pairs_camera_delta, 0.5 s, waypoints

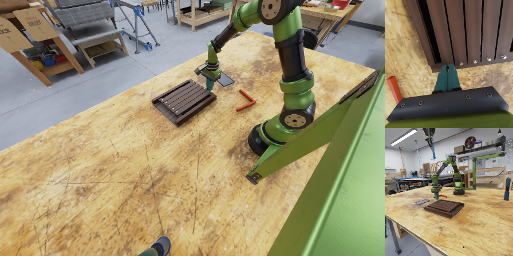R 100 -233 748, 2 58 81, -69 -58 43, 5. Camera 536, 0 -57 -82

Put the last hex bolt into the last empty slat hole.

position x=+0 y=+4 z=+4 rotation rx=+0.2 ry=+0.0 rz=+0.0 grip=-5
